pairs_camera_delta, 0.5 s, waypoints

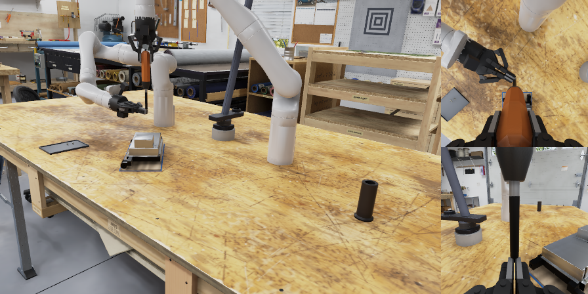R -326 -151 1489, 88 29 -38, -45 25 -86, 2. L -295 -355 1413, -5 95 31, 99 2 12, 32. Camera 1203, 5 -95 -31

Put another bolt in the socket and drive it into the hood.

R: position x=+1 y=-1 z=+0 grip=+13 | L: position x=+1 y=+0 z=+0 rotation rx=+0.1 ry=+0.0 rz=+0.0 grip=-32
